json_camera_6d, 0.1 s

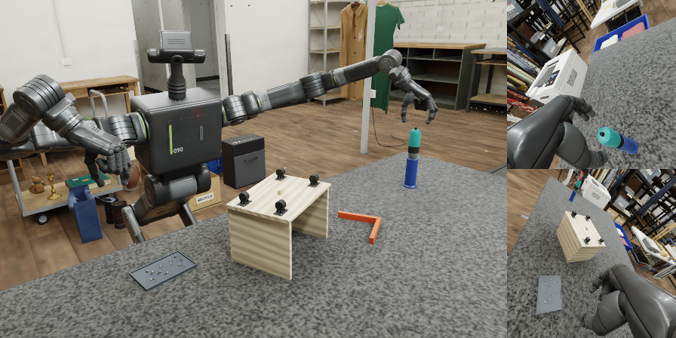R -313 25 869, 5 93 36, 99 -8 8, 21, tips 15 22 124, 15 72 125, 6 43 74, -10 40 66, -21 39 60. L 570 -174 1369, 4 94 35, -94 -9 33, 62, tips 15 -8 125, 23 -85 125, 6 -85 125, -10 -40 66, -21 -39 59. Base. Camera 600, -4 -93 -35
{"right": {"position": [-0.313, 0.025, 0.869], "rotation": [-0.105, -0.351, 0.930, 0.993, -0.079, 0.082], "gripper": 0.021, "thumb": [0.015, 0.022, 0.124], "index": [0.015, 0.072, 0.125], "middle": [0.006, 0.043, 0.074], "ring": [-0.010, 0.040, 0.066], "little": [-0.021, 0.039, 0.060]}, "left": {"position": [0.570, -0.174, 1.369], "rotation": [-0.342, 0.340, -0.876, -0.939, -0.087, 0.333], "gripper": 0.062, "thumb": [0.015, -0.008, 0.125], "index": [0.023, -0.085, 0.125], "middle": [0.006, -0.085, 0.125], "ring": [-0.010, -0.040, 0.066], "little": [-0.021, -0.039, 0.059]}, "base": [0.000, 0.000, 0.000]}

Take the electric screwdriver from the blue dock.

{"right": {"position": [-0.313, 0.026, 0.869], "rotation": [-0.105, -0.351, 0.930, 0.994, -0.079, 0.082], "gripper": 0.021, "thumb": [0.015, 0.022, 0.124], "index": [0.015, 0.072, 0.125], "middle": [0.006, 0.044, 0.074], "ring": [-0.010, 0.040, 0.066], "little": [-0.021, 0.039, 0.060]}, "left": {"position": [0.570, -0.170, 1.370], "rotation": [-0.342, 0.340, -0.876, -0.939, -0.087, 0.333], "gripper": 0.062, "thumb": [0.015, -0.008, 0.125], "index": [0.023, -0.085, 0.125], "middle": [0.006, -0.085, 0.125], "ring": [-0.010, -0.040, 0.066], "little": [-0.021, -0.039, 0.059]}, "base": [0.000, 0.000, 0.000]}
